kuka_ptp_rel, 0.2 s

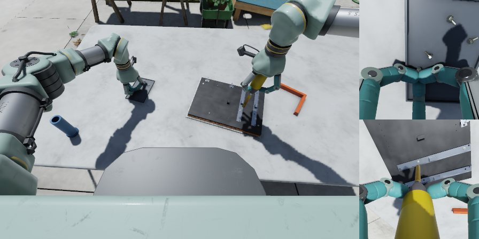R joints 104 48 -109 105 -113 96 -89, 488 -271 927, 0 -2 -100, 41 -91 1, 28, tips 0 -24 131, 18 9 132, -20 10 132. L joints 77 26 -94 58 -122 89 -66, 617 228 765, 0 0 -100, 29 -96 0, 0, tips 0 7 133, 7 -4 133, -6 -4 133. Torso joints 334. Base. Head 0 59. Camera 96 -1 1353, 52 0 -86, 0 -100 0

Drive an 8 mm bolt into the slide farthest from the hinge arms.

R: PTP_REL {A1 -0.09, A2 -0.43, A3 0.57, A4 -0.19, A5 0.51, A6 0.06, A7 0.94}
R: GRIP(13.4)
L: PTP_REL {A1 0.08, A2 0.01, A3 -0.01, A4 -0.04, A5 0.03, A6 0.07, A7 -0.09}
